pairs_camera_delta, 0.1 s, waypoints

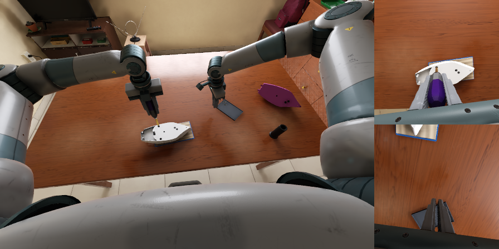R 164 -115 781, 16 47 87, -23 -84 49, 6. L -160 -62 629, 1 51 86, 97 -20 11, 29. Base. Camera 700, 0 -50 -86

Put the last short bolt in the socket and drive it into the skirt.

R: position x=+38 y=-19 z=+17 rotation rx=+1.8 ry=+5.9 rz=-3.4 grip=+2 | L: position x=+0 y=+0 z=-1 rotation rx=-0.1 ry=-0.1 rz=-0.7 grip=-29 | base forward=+0 left=+1 turn_left=+0.0
